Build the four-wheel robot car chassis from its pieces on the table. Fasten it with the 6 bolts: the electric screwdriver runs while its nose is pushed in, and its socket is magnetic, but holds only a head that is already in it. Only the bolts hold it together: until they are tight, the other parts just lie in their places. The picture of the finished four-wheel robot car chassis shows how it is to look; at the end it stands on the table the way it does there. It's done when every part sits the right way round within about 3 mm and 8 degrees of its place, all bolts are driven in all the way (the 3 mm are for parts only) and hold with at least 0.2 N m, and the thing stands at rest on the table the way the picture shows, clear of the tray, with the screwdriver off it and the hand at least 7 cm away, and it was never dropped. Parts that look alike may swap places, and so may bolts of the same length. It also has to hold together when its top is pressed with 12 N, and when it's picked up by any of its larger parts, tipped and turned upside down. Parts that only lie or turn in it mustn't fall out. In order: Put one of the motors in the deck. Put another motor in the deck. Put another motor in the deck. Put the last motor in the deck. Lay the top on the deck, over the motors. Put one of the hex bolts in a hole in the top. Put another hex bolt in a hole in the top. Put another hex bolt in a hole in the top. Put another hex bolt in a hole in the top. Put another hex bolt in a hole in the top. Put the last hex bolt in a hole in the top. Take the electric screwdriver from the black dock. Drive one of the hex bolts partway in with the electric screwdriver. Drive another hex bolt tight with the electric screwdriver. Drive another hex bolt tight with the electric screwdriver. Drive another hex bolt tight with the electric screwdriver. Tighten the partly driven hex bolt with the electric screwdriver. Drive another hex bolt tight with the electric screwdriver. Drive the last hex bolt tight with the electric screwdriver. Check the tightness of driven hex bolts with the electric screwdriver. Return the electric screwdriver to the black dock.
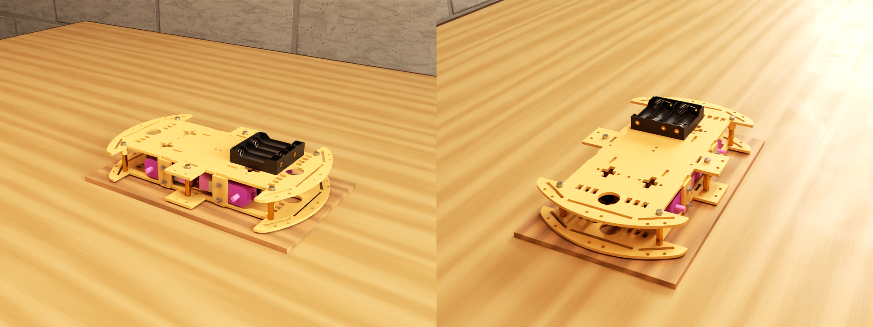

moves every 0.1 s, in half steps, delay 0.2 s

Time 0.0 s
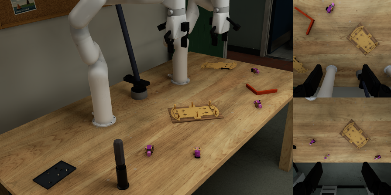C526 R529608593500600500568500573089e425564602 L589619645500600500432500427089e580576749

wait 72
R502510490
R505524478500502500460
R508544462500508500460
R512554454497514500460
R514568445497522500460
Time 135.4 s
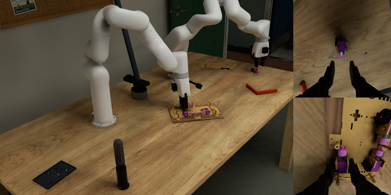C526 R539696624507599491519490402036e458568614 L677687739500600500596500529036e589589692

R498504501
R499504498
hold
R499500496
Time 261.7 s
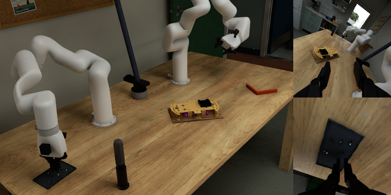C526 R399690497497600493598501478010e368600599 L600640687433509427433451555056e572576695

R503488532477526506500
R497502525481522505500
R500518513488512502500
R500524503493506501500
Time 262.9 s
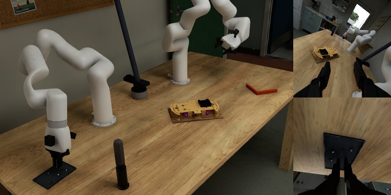C526 R398693504489597476591500458010e370597610 L600640687433509427433451555056e572576695

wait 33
R499504498
R499512498497500503500
R500518500494500502500
R503518500
R500514500
R502510499
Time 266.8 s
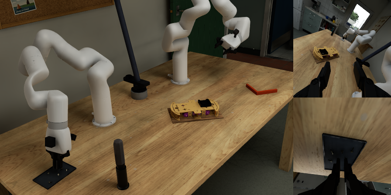C526 R398695504488596474591500458010e370597610 L600640687433509427433451555056e572576695

R498508501
R498508501
hold
R500504500
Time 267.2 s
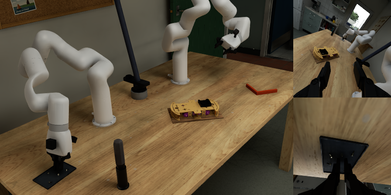C526 R398698504488596474591500458010e369598609 L600640687433509427433451555056e573576695

R500502500
hold
hold
hold
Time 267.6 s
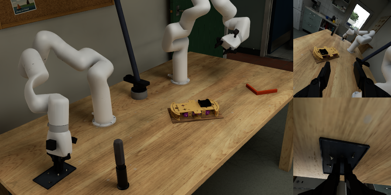C526 R398699504488596474591500458010e369598608 L600640687433509427433451555056e572576695

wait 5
R500502500
hold
R500504500
hold
R500504500
hold
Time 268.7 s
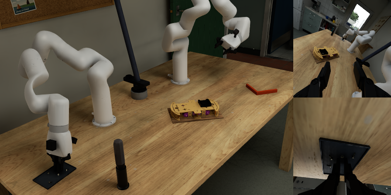C526 R398699504488596474591500458010e369598608 L600640687433509427433451555056e572576695

R500502500
R500500500
hold
hold
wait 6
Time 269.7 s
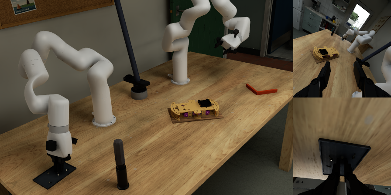C526 R398700504488596474591500458010e369599608 L600640687433509427433451555056e572576695

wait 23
R501502502498502501500
hold
R503504503
hold
R501504502500500500495
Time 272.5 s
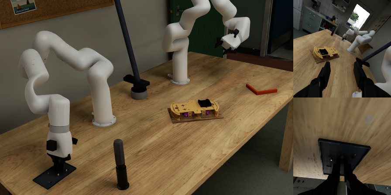C526 R398700504487595473590500457010e369598608 L600640687433509427433451555056e572576695

R501504502502500499495
R501504502502500499495
R501504502500500500494
R501498502
hold
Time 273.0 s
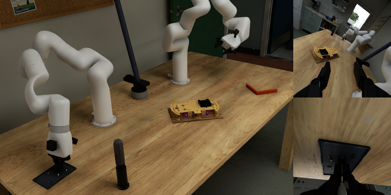C526 R398700504488596473590500457003e369598608 L600640687433509427433451555056e573576695

R500504500
hold
hold
hold
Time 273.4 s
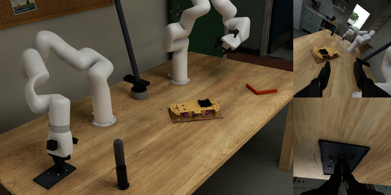C526 R398700504487595473590500457002e369598608 L600640687433509427433451555056e572576695

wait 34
R500496500 L499500496
R500484500 L497502490
R500464500 L494504484
R505446503 L493506475
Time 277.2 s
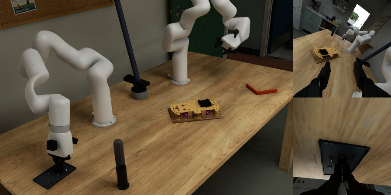C526 R398699504487595473590500457002e369598608 L600640687433509427433451555056e572576695

R517436512502500499500 L491508466499500498460
R539432522502502496500e518484537 L486510457499502498460
R559432531501504494500 L484512449499502496460
R577436537501508492500 L482514440498504491464
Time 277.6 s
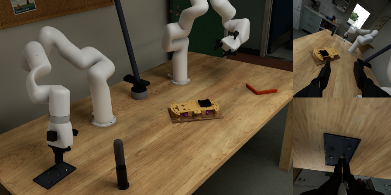C526 R402686507488596473590499457002e373593616 L598642680432509427433451556049e569576693

R585442541503510487500e507502531 L481516436494506487500e462500479
R591446545503512485500 L477518431493510482500
R588450544503514485500 L477520431492512481500
R594450545503516482500e495512512 L477520428491514479500
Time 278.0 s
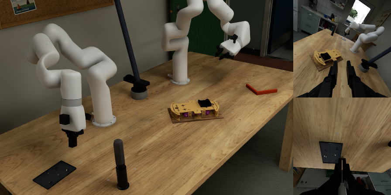C526 R417675514493596474587493452002e375593622 L594645668430512429432457560017e563576690

R588452541505516481500 L479518430491512479500
R591450542505514481500 L478518425491514479500e465504482
R594452542504514483500 L477518428492512481500
R594454545504514483500 L477522428492514481500
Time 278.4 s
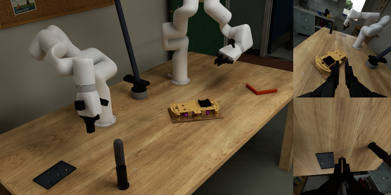C526 R435664523502597476580484442002e374595625 L589649653426518436433472569013e556576687

R596460548506514482500e492500478 L477524428489514480500e476512481
R598466547506514479500 L476524427489514480500
R601474547506514482500 L479522430490514482500
R602478546506514482500 L481518430490514482500
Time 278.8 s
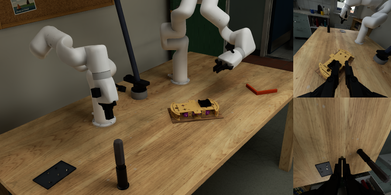C526 R455655533511597478571477434002e374595623 L584653637422525443439486578013e551578683

R605486549507514484500 L478518425490516482500e483520476
R602492548508516481500 L479520427490516482500
R603498550508514481500 L476522427489516483500
R600502550508514481500 L479520427487516485500
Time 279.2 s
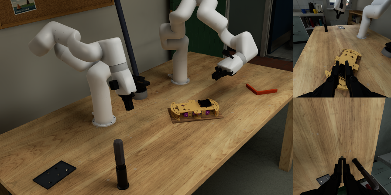C526 R476651542519596480561473426002e376590616 L580657622419531450447499585013e547581678

R599508548509514482500e537460457 L479520427489516486500e490528472
R598516547509514482500 L477520428490516485500
R599522545509514482500 L476520429490518485500
R597528549509514482500 L479520430489518486500e496532473
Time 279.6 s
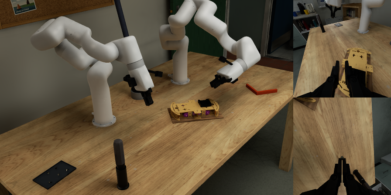C526 R499653554530594484548471417002e385580606 L575662605417537459461513591013e545588671

R597530549509514482500 L481520433490514488500
R595532549509514482500 L480516441492512491500
R592532546509512482500 L483512451494508492500
R595536549509512482500 L483512460496506495500
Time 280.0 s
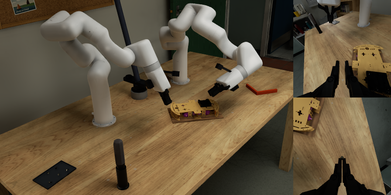C526 R519659564538592486536472411002e402570601 L570666591416542466473522594013e545594666

R592536546509512482500 L482512468496502498500e493516488
R591534545507510486500 L485510476497500500500
R583530538505506491500 L485510481
R571526530502502493500 L486508486
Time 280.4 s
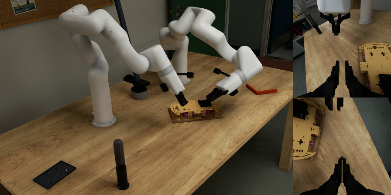C526 R535666572545589488526474407002e419565599 L567668585416543467476525594013e544597664

R554524518501502494500 L486510493
R540524511 L488506495
R528522503 L489506496
R520518499 L492504496
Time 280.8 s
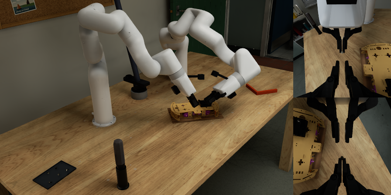C526 R548672578548587489523475406002e438564601 L564670582416543467477525594013e543598663

R513514497 L493502498
R509514498 L495502497
R506510498
R502504499
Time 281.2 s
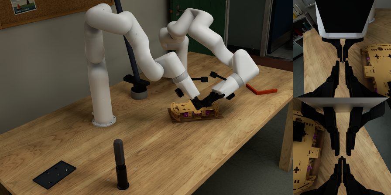C526 R552676578548587489523475406002e447565603 L562671581416543467476525594013e542598663

L500500500
hold
hold
hold
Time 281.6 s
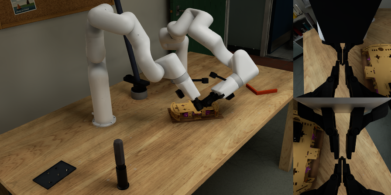C526 R553676578548587489523475406002e448565603 L562671581416543467476525594013e542598663

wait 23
L494502499
L489504499
L485504497
L489502496
L493502498
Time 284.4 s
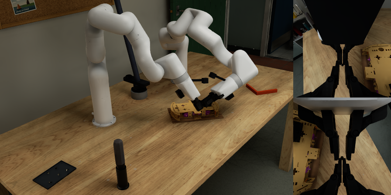C526 R553676578548587489523475406002e448565603 L560672581416543467476525594013e541598663

L493504498
hold
L496502498
L498502501
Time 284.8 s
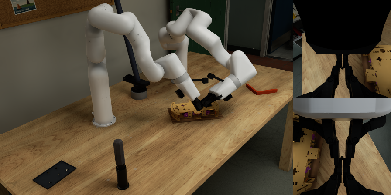C526 R553676578548587489523475406002e448565603 L559672580416543467476525594013e541598663

L497502500
hold
hold
L501500502500500500487
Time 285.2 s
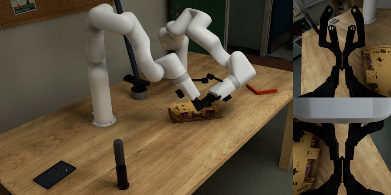C526 R553676578548587489523475406002e448565603 L558673580416543467476525594013e540598663

hold
L500500500
hold
hold
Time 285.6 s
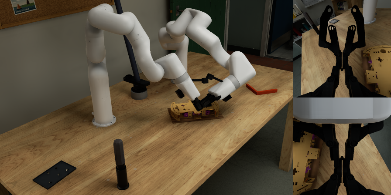C526 R553676578548587489523475406002e448565603 L558673580416543467476525594009e540598663

hold
hold
hold
hold
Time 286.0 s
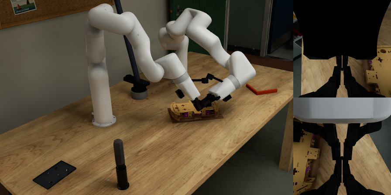C526 R553676578548587489523475406002e448565603 L558673580416543467476525594006e540598663

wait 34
R500500500500500500514
R500500500500500500504
hold
R496488501
R487472503
R471456503502500499500
R454446501e404494475
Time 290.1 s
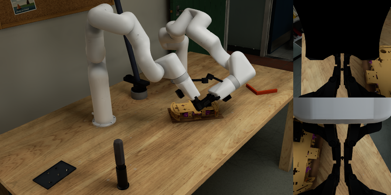C526 R552676578548587489523475406010e447565603 L558673580416543467476525594006e540598663

R435442494 L501498504
R419438486 L502492509
R408440482501502502500 L483488511505498496500e475484513
R403438479503504503500 L455490511509494492500
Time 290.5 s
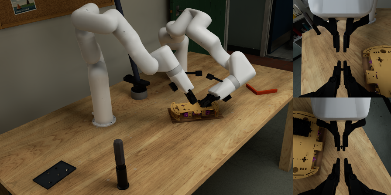C526 R541664577549586489523475406010e421564598 L558672581416543467476525594006e540597664

R401440480507508505500 L424494511515490490500
R402442482509514505500 L422498515521482485500e419452559
R404446481514520507500 L417498519526478481500
R405444479519528508500 L419500525525476480500
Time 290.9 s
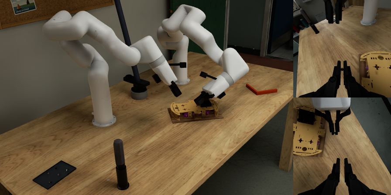C526 R521651573548587489519478404010e389577599 L548671583420550466472519594006e527590672

R406444476520532509500 L430502537523474481500e431458590
R406446476520532509500 L438506554523474481500
R403452476519534510500e460554543 L452510568523472481500e450466600
R396456471519536510500 L468512578523472481500
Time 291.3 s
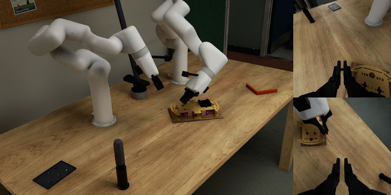C526 R502639568543590491500490401010e373592608 L532671590434566463457507590006e513580690

R394468468519534510500 L483518584522472482500
R397474466519534510500 L495520582519470482500e452500593
R396484461517536512500 L495522582517472483500
R398494457516536510500 L497520575516476485500
